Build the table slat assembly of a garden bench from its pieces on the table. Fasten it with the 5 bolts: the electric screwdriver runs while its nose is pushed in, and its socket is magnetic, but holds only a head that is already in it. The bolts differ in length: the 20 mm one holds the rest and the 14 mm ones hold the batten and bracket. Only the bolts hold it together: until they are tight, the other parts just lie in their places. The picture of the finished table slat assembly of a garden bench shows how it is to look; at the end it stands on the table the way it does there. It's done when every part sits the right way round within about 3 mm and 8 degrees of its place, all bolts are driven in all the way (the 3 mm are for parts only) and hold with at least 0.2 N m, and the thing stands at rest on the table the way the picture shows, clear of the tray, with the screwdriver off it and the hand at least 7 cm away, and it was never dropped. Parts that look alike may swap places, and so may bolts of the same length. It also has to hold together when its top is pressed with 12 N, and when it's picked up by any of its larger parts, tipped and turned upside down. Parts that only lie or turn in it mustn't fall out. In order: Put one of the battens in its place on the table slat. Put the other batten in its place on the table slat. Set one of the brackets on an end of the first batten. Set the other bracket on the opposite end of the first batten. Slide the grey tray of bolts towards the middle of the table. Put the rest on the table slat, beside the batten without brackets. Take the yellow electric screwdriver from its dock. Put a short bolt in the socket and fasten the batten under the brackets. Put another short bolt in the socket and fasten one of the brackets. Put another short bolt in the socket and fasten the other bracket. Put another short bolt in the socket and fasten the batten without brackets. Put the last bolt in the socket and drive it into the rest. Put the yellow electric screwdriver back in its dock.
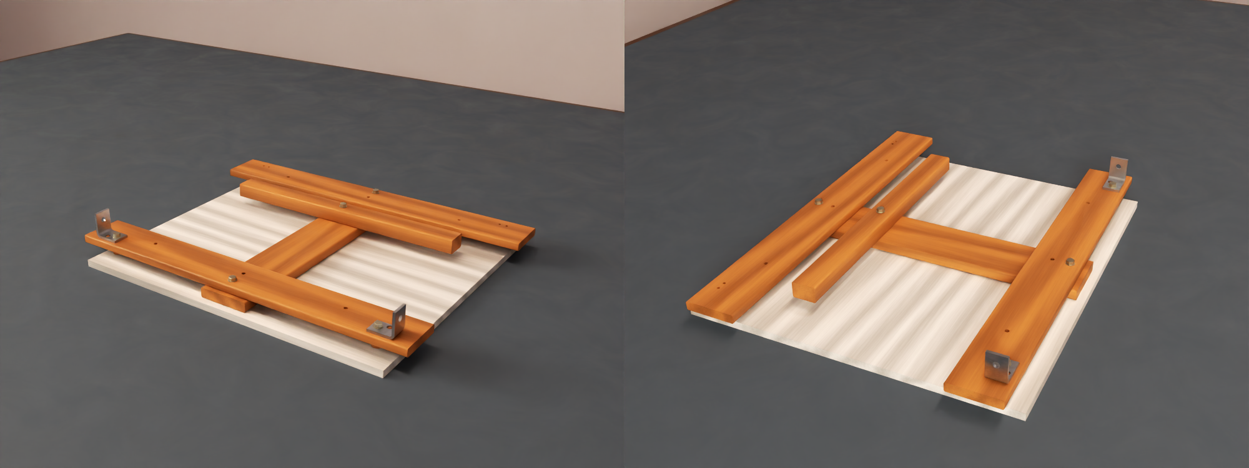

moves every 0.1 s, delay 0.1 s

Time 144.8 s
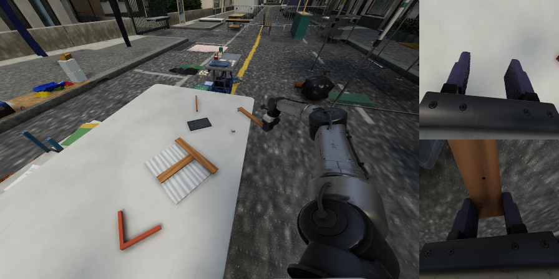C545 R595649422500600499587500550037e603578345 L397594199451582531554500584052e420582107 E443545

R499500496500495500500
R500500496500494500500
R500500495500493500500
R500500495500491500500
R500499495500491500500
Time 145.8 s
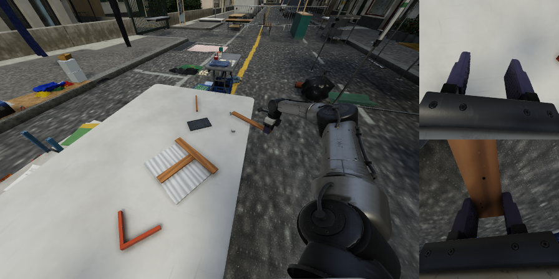C545 R594649417501600499570500572037e607573342 L397594199451582531554500584052e420582107 E443545

R498500497500491500500
R497500497500491500500
R497500498500492500500
R496500498500492500500
R496500499500491500500
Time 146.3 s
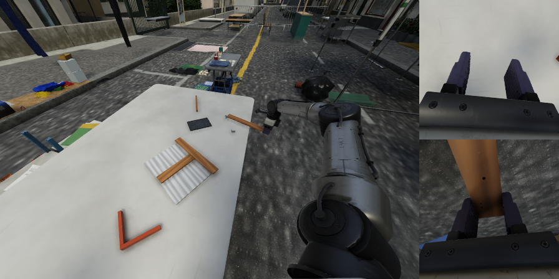C545 R592649416501600500558500581037e608572342 L397594199451582531554500584052e420582107 E443545

R495500499500491500500
R494500499500491500500
R493500499500491500500
R494500499500491500500
R494500500500492500500
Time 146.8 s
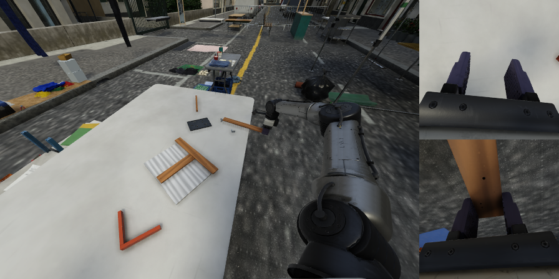C545 R589649415501600500544500590037e608572342 L397594199451582531554500584052e420582107 E443545

R495500500500494500500
R497500500500496500500
R498500499
R499500499500499500500
R500500500
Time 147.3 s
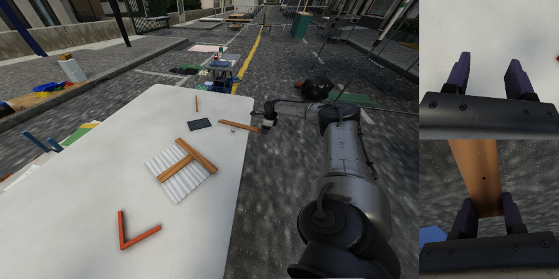C545 R588649415501600500538500592037e608572342 L397594199451582531554500584052e420582107 E443545

hold
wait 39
R502500499
R504499498
R507497497
R508493497
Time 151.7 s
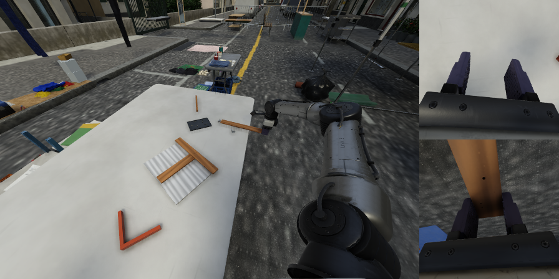C545 R589649414501600500538500592037e608572342 L397594199451582531554500584052e420582107 E443545

R509487496
R507481495
R500475492
R491472489
R479474485e511487491
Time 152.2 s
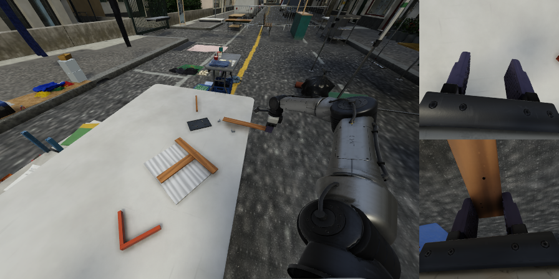C545 R591638411501600500538499592037e613563338 L397594199451582531554500584052e420582107 E443545

R470480480499500501500
R462488476
R459496473
R457500473500500501500
R458504473
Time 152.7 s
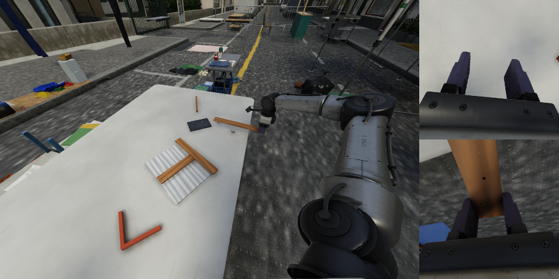C545 R572634399501600500538500592037e616561335 L397595199451582531554500584052e421582107 E443545

R458508473
R459511474
R461515475
R464518478
R471521482
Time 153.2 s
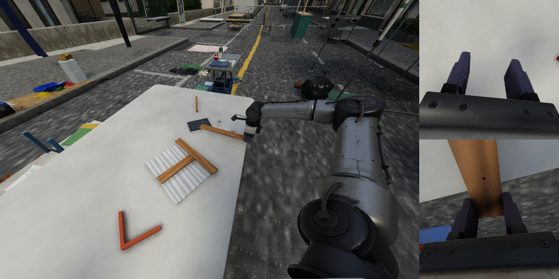C545 R553639386500600500539500592037e613564338 L397595199451582531554500584052e421582107 E443545

R479521486
R487520492 L500500500
R493517496
R498513499
R500508499
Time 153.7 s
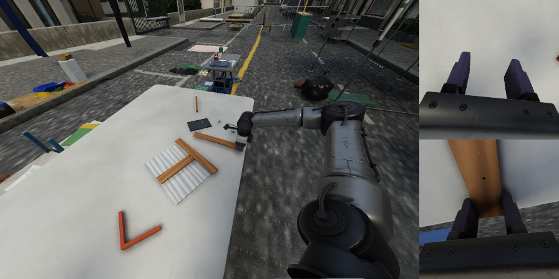C545 R545649381500600499538501592037e609570342 L397595198451582531554500584052e421582107 E443545

R500504500
R500502500
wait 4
R500501500500500500515
R500501500500500500513
hold
hold
hold
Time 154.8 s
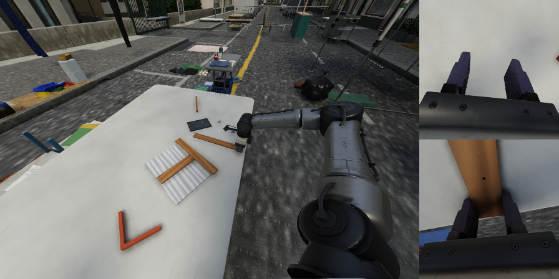C545 R545651381500600500538500592037e608571342 L397595198451582531554500584052e421582107 E443545

hold
hold
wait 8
R498500501
R493499503
R485496506
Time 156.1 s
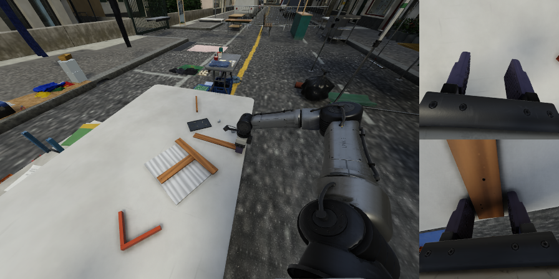C545 R544651381500600500538501592050e608571342 L397595198451582531554500584052e421582107 E443545

R477493510
R468492514
R460490517
R456490518
R457492517
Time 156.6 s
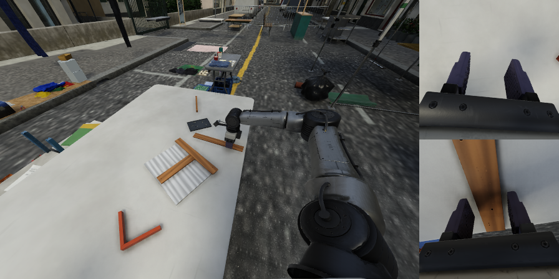C545 R529647388500600499538501592050e599581346 L397595198451582531554500584052e421582107 E443545

R463497515
R472502512
R482508507501500500503
R491511503
R497512501
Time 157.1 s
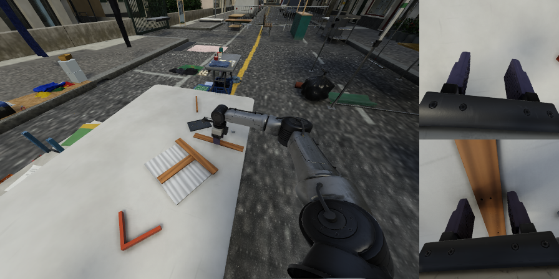C545 R514647394500600500538500592050e583592351 L397595199451582531554500584052e421582107 E443545

R499510501
R500506500500500500496
R500503500
hold
R500501500
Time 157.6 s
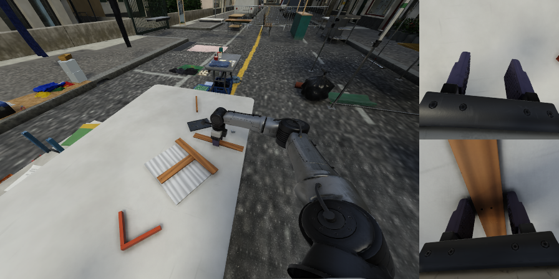C545 R513651394500600500538500592049e582594351 L397595199451582531554500584052e421582107 E443545

R500500500500500500460
R500500500500500500460
R499500500500500500460
hold
hold
R500500500
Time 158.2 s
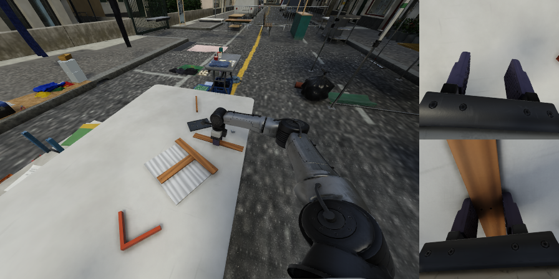C545 R513651394500600500538500592038e582594351 L397595198451582531554500584052e421582107 E443545

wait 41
E511504
E535511
E569521
E603531
E629538
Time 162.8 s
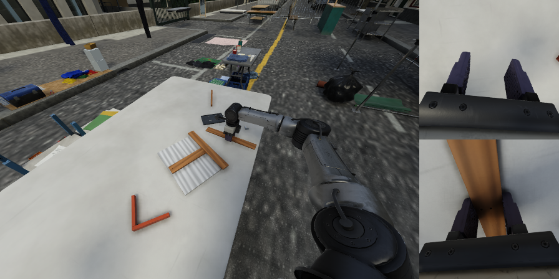C548 R540650391500600500553500585038e600593337 L394594216457582538567500574052e402581122 E452548

E642542
E639541
E623537
E593528
E556517
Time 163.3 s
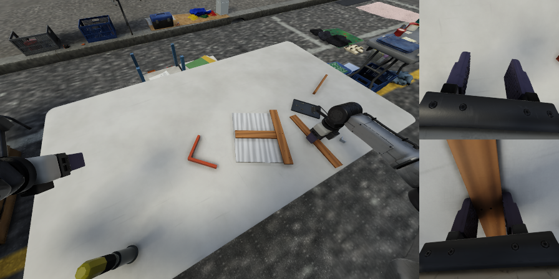C560 R638646326500600500596500527038e647589246 L413590295494582557599500510052e355577220 E495560

hold
hold
hold
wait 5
R500499500
R500498500
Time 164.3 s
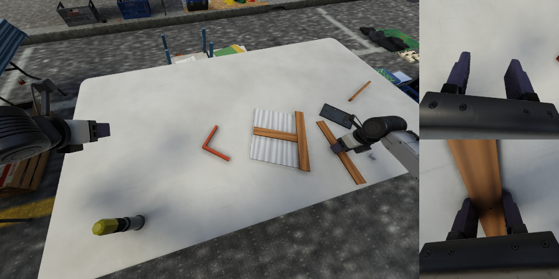C562 R646645314500600500598500518038e647589232 L419589304499582558600500501052e355577234 E500562

R500493500
R500487500
R498480500
R495475501
R488473503500502500500
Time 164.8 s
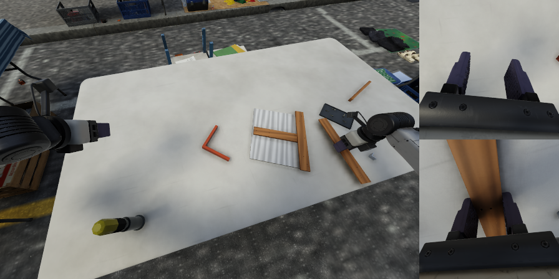C562 R645638314500600500598500518038e648586232 L419589304499582558600500501052e355577234 E500562

R479475506500503500500
R469481509500504500500
R461486511500505500500
R455492512500507500500
R453495512500507500500
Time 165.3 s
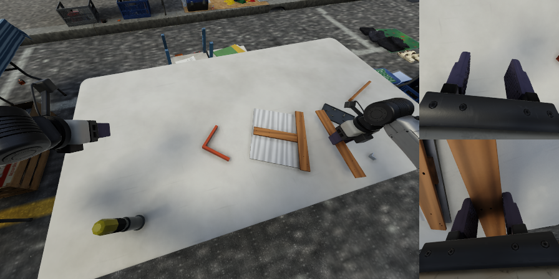C562 R631629317500600500599500511038e647587236 L419589304499582558600500501052e355577234 E500562

R452497512500507501500
R451498513500507501500e487508525
R452499513500507500500
R451500514500507500500
R451500514500507500500
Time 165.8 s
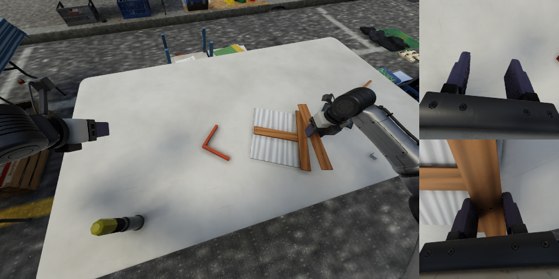C562 R604626325500600500600500497038e638591251 L419588304499582558600500501052e355577235 E500562

R450503513500507500500
R451504512500507500500
R452505512500507501500
R456506512500506501500
R463506510500505500500
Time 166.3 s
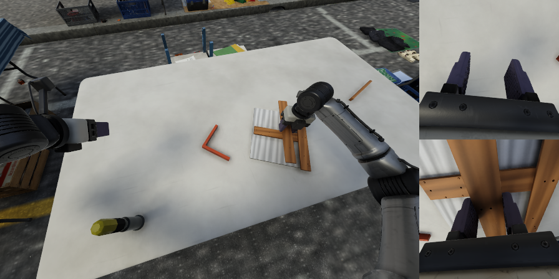C562 R581628330500600500599500485038e628597263 L419588304499582558600500501052e355577234 E500562

R471506507500504500500
R481504505
R490502503501501500500
R496500501
hold
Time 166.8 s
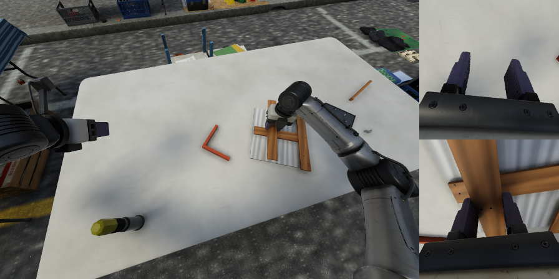C562 R570630333500600501598500480038e619600270 L419588304499582558600500501052e355577234 E500562

hold
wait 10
R500500500
R497501501
R494503501
R487506502500501501500
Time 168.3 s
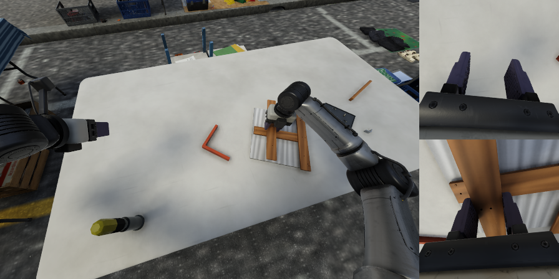C562 R569631334500600501598500480038e619600270 L419588304499582558600500501052e355577234 E500562

R481509504
R479511504
R482513503
R489513502
R496511501
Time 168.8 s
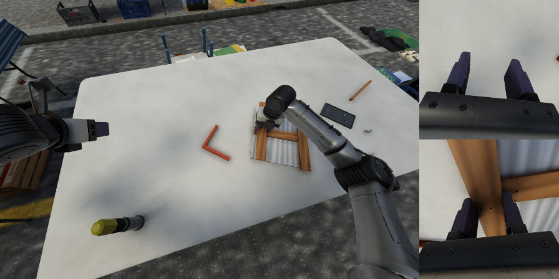C562 R560636335499600501598501480038e613603273 L419588304499582558600500501052e355577234 E500562

R499508500500500501500
R500505500
hold
hold
R500500500
hold
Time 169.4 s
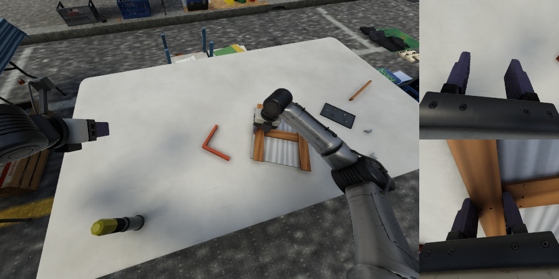C562 R559639335498600501598502479038e612605273 L419588304499582558600500501052e355577234 E500562

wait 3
R500501500
hold
R499502501500500499500
R499503501
R500503500
R501503500
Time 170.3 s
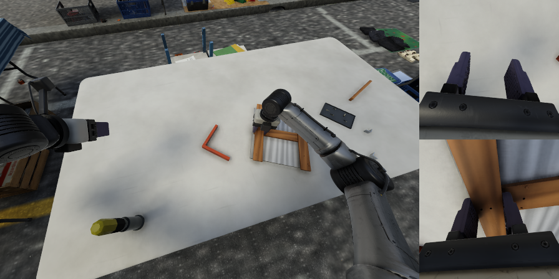C562 R559640335499600501598501479038e612605273 L419588304499582558600500501052e355577234 E500562

hold
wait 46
R499501499500500500514
R499501499500500500507
hold
hold
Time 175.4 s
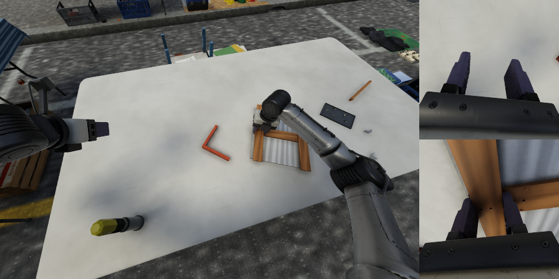C562 R559641335499600501598501479038e612606273 L419588304499582558600500501052e355577234 E500562

R501501500
Re502497499
R500501500
hold
R500500500
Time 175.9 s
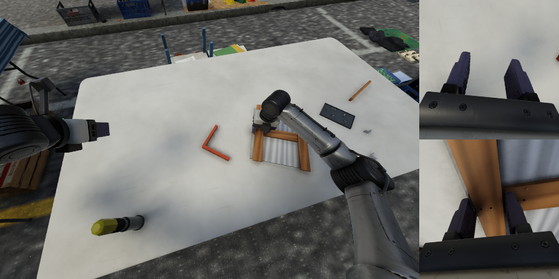C562 R559641335499600501598501479045e612605273 L419588304499582558600500501052e355577234 E500562

R500498500
R500493500
R500485500
R503478499
R509473498500501500500
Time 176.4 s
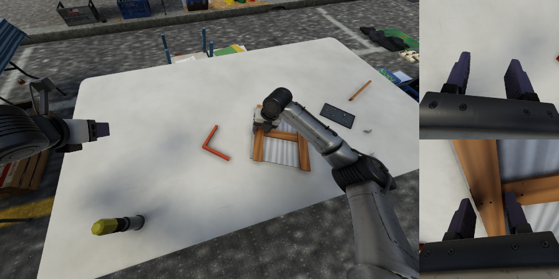C562 R559637335499600501598501479045e612604273 L419588304499582558600500501052e355577234 E500562

R517472496500502500503
R527476494500504500500e520485490
R536481492500505500500
R544487490500505500500e530485479
R548493489500506500495
